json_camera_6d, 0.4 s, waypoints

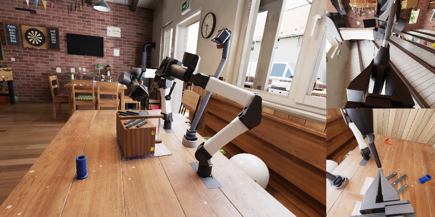R -85 -77 923, 45 64 -62, -74 -11 -66, 0. L -22 -178 879, -58 -40 71, -72 -16 -68, 34. Camera 483, 7 -97 -24
{"right": {"position": [-0.085, -0.077, 0.923], "rotation": [0.497, -0.756, -0.425, -0.741, -0.114, -0.662], "gripper": 0.000}, "left": {"position": [-0.022, -0.178, 0.879], "rotation": [-0.388, 0.901, 0.197, -0.717, -0.161, -0.678], "gripper": 0.034}}

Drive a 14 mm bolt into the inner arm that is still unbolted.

{"right": {"position": [-0.087, -0.075, 0.923], "rotation": [0.502, -0.750, -0.431, -0.742, -0.117, -0.660], "gripper": 0.000}, "left": {"position": [-0.023, -0.177, 0.880], "rotation": [-0.387, 0.902, 0.192, -0.716, -0.163, -0.678], "gripper": 0.023}}
